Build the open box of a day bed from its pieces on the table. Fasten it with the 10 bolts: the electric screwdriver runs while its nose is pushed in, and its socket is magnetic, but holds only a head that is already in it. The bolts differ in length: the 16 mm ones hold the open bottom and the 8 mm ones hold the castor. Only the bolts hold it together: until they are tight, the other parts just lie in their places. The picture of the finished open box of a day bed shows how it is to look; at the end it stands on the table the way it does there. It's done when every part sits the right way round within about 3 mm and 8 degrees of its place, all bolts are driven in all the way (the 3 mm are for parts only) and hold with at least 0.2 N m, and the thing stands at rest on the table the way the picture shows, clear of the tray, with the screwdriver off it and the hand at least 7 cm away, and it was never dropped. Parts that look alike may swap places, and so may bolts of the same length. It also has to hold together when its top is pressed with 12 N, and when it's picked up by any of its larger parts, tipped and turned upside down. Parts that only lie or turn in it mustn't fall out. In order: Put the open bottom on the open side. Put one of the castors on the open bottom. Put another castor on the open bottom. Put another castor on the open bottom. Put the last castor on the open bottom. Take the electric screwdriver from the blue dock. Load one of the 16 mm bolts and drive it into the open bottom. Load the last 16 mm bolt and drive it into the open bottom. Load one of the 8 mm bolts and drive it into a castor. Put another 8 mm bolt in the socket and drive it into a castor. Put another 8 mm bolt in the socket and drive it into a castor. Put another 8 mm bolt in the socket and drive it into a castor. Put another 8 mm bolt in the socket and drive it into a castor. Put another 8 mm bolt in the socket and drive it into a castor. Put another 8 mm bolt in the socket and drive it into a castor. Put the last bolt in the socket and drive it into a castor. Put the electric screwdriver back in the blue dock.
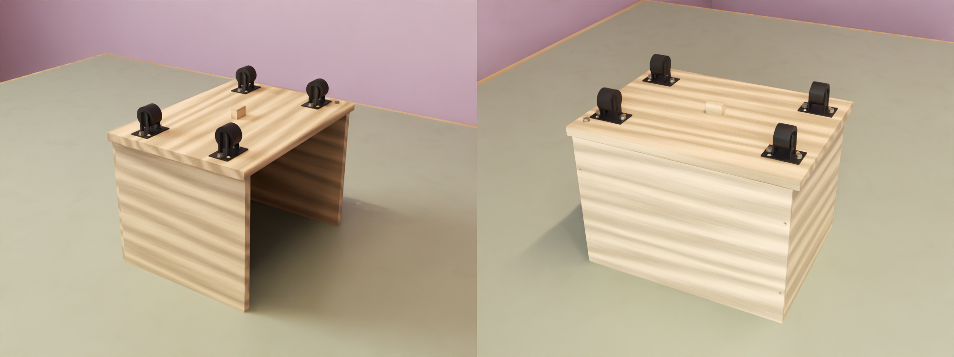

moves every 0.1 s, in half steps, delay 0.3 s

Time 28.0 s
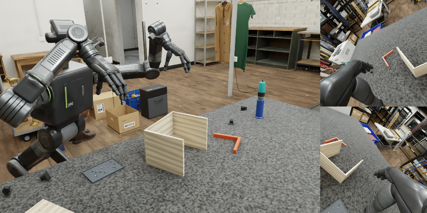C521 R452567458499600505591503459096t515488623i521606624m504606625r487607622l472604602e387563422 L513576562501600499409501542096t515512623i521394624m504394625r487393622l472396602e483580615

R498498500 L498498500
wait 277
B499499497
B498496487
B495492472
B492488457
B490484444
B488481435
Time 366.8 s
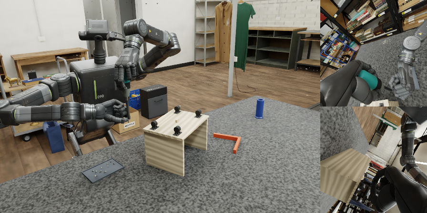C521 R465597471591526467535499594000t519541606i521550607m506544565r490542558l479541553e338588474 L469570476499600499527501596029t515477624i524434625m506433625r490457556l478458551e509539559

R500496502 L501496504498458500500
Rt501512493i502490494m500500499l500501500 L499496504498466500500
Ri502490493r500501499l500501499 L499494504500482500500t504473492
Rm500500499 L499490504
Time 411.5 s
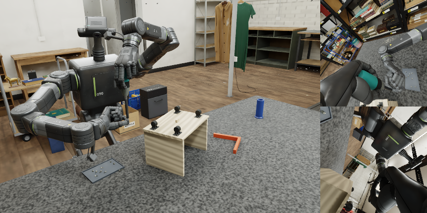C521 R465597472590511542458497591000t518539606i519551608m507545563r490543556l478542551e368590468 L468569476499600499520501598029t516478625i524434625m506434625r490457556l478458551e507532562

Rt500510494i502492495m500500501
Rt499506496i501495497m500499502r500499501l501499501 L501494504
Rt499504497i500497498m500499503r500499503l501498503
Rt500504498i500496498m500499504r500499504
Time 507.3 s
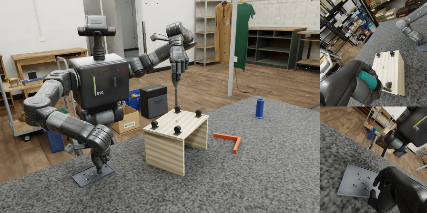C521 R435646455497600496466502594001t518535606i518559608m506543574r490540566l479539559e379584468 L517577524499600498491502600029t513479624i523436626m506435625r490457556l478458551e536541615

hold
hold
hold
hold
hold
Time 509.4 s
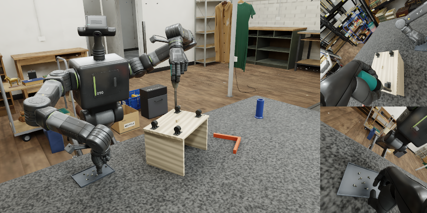C521 R435646455497600496466502594001t518535606i518559608m506543574r490540566l479539559e379584468 L516579524499600498491502600029t513479624i523436626m506435625r490457556l478458551e536541615

L498506500
hold
L498496502t503472492
hold
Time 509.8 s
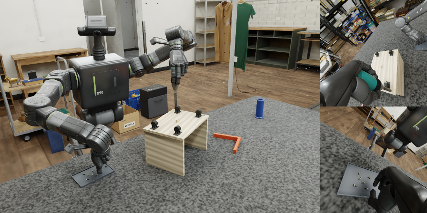C521 R435646455497600496466502594001t518535606i518559608m506543574r490540566l479539559e379584469 L516581524499600498491502600029t513479624i523436626m506435625r490457556l478458551e536541616

L498496502
hold
hold
hold
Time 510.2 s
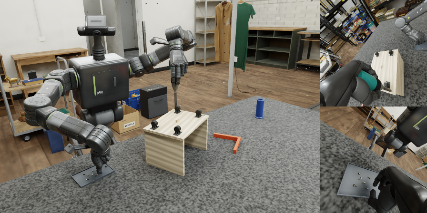C521 R435646455497600496466502594001t518535606i518559608m506543574r490540566l479539559e380584469 L516581524499600498491502600029t513479624i523436625m506435625r490457556l478458551e536541615

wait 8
L498498502
L498502502
L498504502
L498506502
L498508502
hold
hold
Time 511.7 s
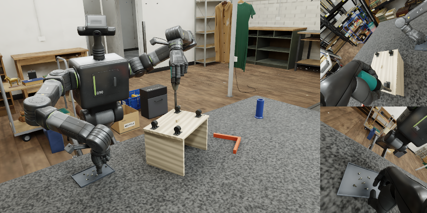C521 R435646455497600496466502594001t518535606i518559608m506543574r490540566l479539559e379584469 L516581524499600498491502600029t513479624i523436625m506435625r490457556l478458551e537542616

hold
hold
Le513530487
L498506502
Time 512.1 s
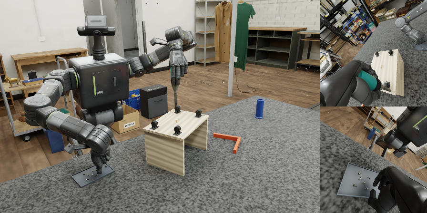C521 R435646455497600496466502594001t518535606i518559608m506543574r490540566l479539559e380584469 L516581524499600498491502600029t513479624i523436625m506435625r490457556l478458551e537542616

hold
Lm500512495
L498506502
hold
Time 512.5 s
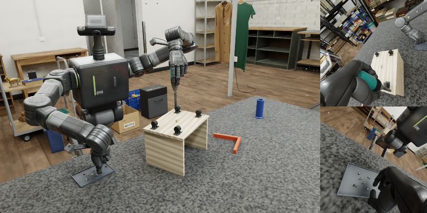C521 R435646455497600496466502594001t518535606i518559608m506543574r490540566l479539559e380584469 L516581524499600498491502600029t513479624i523436625m506435625r490457556l478458551e538545614

hold
hold
L498506502
R498498500 L498508502
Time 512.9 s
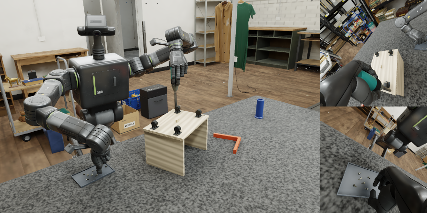C521 R435646455497600496466502594001t518535606i518559608m506543574r490540566l479539559e380584469 L516582524499600498491502600029t513480624i523436625m506435625r490457556l478458551e538545614

R494504499500506500500
R487512497500512500500
R485518495500514500500
R487518497500510500500
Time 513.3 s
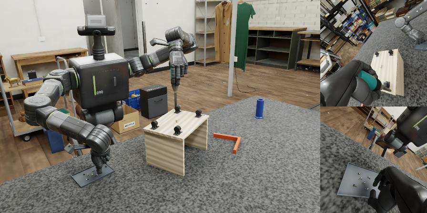C521 R435646455497600496466502594001t518535606i518559608m506543574r490540566l479539559e380584469 L516582524499600498491502600029t513480624i523436625m506435625r490457556l478458551e538546614

R492518500500506500500
R494516501
L498508502
hold
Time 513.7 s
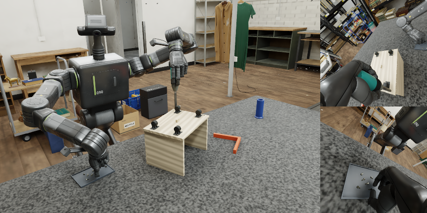C521 R433649454497600497473502596001t518535606i518559608m506543574r490540566l479539559e377585469 L516582524499600498491502600029t513480624i523436625m506435625r490457556l478458551e538546614

hold
hold
hold
hold
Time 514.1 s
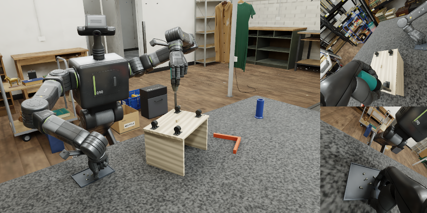C521 R432651454497600497474502596001t518535606i518559608m506543574r490540566l479539559e377586469 L516582523499600498491502600029t513480624i523436625m506435625r490457556l478458551e538546614

R500500500
hold
R500502500 L500508502
Rt500502500i500497500
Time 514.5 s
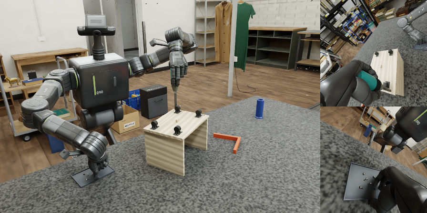C521 R432651454497600497474502596001t518535606i518559608m506543574r490540566l479539559e377586469 L516582523499600498491502600029t513480624i523436625m506435625r490457556l478458551e538546614

Rt500504500i501495500
hold
Rt500503500i501495500
Ri500496499
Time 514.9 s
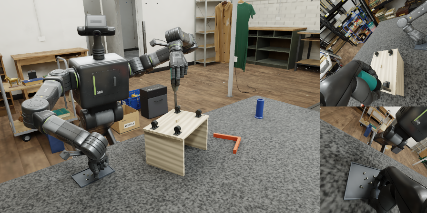C521 R432652454497600497474502596001t518535606i518559608m506543574r490540566l479539559e377587469 L516582523499600498491502600029t513480624i523436625m506435625r490457556l478458551e538546614

Rt500502500i500497500
R498500500t500503500
Rt500500499i500498499 Lt504472492
R498502500t500502498i500497498m500500498r500500498l500501498 L498508502
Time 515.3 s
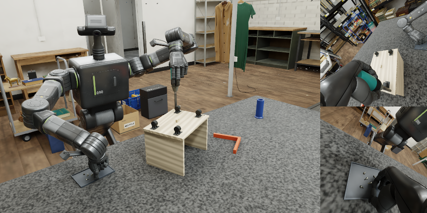C521 R432652454497600497474502596000t518539606i519553608m506543574r490540566l479539559e377587469 L516582523499600498491502600029t513480624i523436625m506435625r490457556l478458551e538546614

Rm500500497r500500497l501500497
Rt500503499m500500497l501500497 Lt503472492
Rm500500497r500500497l501500498
Rm500500497r500500497l500501498
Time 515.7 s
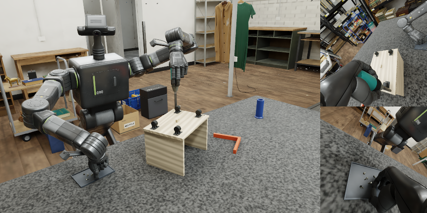C521 R432652454497600497474502596000t518539606i519552608m506543574r490540565l479539559e377587469 L516582524499600498491502600029t514480624i523436625m506435625r490457556l478458551e538546614

Rm500500497
Rm500500497r500501498l500501498 L498508502
Rm500501498
Re497524503
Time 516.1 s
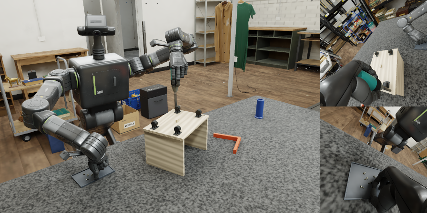C521 R432652454497600497474502596000t518539606i519552608m506543570r490540561l479539556e377587469 L516583524499600498491502600029t514480624i523436625m506435625r490457556l478458551e539546614

Rr500501499
Ri501496498
hold
Li499513496
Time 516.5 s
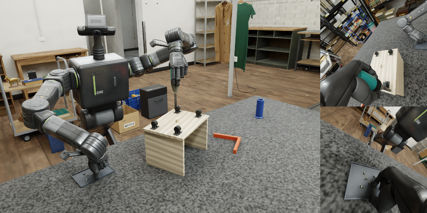C521 R432652454497600497473502596000t518539606i519552608m506544567r490541560l479540554e377588469 L516583524499600498491502600029t514480624i523436625m506435625r490457556l478458551e539546614

hold
Li498513496
hold
hold
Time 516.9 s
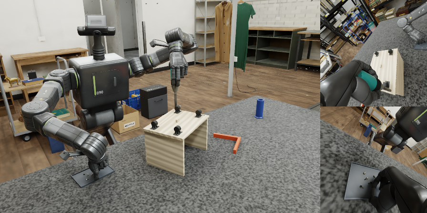C521 R432652454497600497474502596000t518539606i519552608m506544567r490542559l479540554e377590469 L516583524499600498491502600029t514480624i524436625m506435625r490457556l478458551e539546614

L498508502
hold
hold
hold
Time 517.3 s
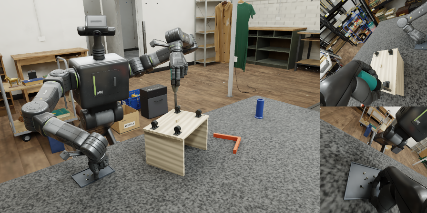C521 R432652454497600497474502596000t518539606i519552608m506544567r490542559l479540554e377590469 L516583524499600498491502600029t514479624i524436626m507435625r490457556l478458551e539546614

hold
hold
Lt496472492i498515495
L494508501t493472492m500510496
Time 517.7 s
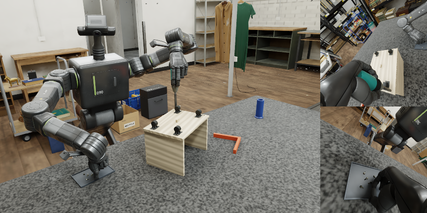C521 R432652454497600497474502596000t518539606i519552608m506544567r490542559l479540554e377590469 L516583524499600498491502600029t514479624i524436626m507435625r490457556l478458551e539546614

hold
Lt499473492i498514495
Lm500512495
hold
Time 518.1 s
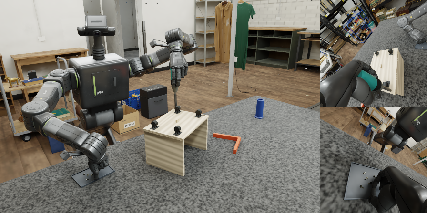C521 R432652454497600497474502596000t518539606i519552608m506544567r490542559l479540554e377590469 L516583524499600498491502600029t516479624i523436626m506435625r490457556l478458551e539546614

Lt500472492
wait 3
R500496500
R500490500
R500482500
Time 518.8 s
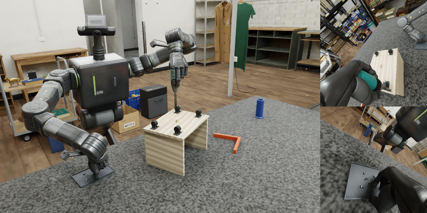C521 R432652454497600497474502596000t518539606i519552608m506544567r490542559l479540554e377590469 L516583524499600498491502600029t514480624i523436625m506435625r490457556l478458551e539546614

R498476502i500497498
R498482502 Li499513496
Rt501503498 Lt499472492
hold
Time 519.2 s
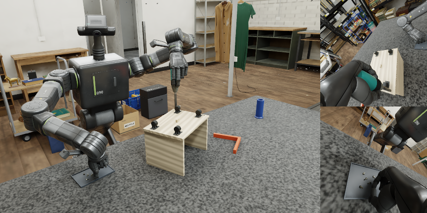C521 R432650454497600497474502596000t518539606i519552608m506544567r490542559l479540554e376589469 L516583523499600498491502600029t514480624i523436625m506435625r490457556l478458551e539546614

hold
Lt500472492
hold
hold
